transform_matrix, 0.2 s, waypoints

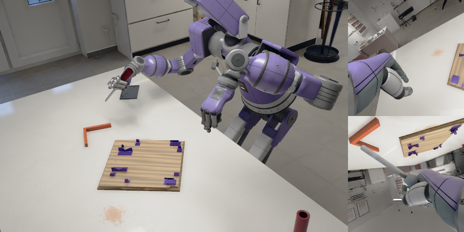R 558 -325 240, 91 8 40, 15 84 -52, 0, tips 35 64 102, 20 39 66, 5 38 65, -10 36 59. L 471 331 319, 0 0 -100, -97 -25 0, 5, tips 15 -32 124, 15 -62 125, 7 -44 74, -10 -41 66. Base. Camera 1052 1084 983, -43 -72 -55, -84 54 -6
right matrix: 0.377 0.147 0.914 0.558 -0.531 0.843 0.084 -0.325 -0.759 -0.517 0.396 0.240; gripper: 0.000; thumb: 0.035 0.064 0.102; index: 0.020 0.039 0.066; middle: 0.005 0.038 0.065; ring: -0.010 0.036 0.059
left matrix: 0.254 -0.967 -0.001 0.471 -0.967 -0.254 0.001 0.331 -0.001 0.001 -1.000 0.319; gripper: 0.005; thumb: 0.015 -0.032 0.124; index: 0.015 -0.062 0.125; middle: 0.007 -0.044 0.074; ring: -0.010 -0.041 0.066
base: 0.000 0.000 0.000

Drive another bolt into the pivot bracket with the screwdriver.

right matrix: 0.339 0.102 0.935 0.593 -0.479 0.874 0.079 -0.283 -0.809 -0.475 0.345 0.248; thumb: 0.034 0.064 0.102; index: 0.021 0.045 0.058; middle: 0.005 0.046 0.060; ring: -0.010 0.044 0.053
left matrix: 0.254 -0.967 -0.001 0.471 -0.967 -0.254 0.000 0.331 0.000 0.001 -1.000 0.319
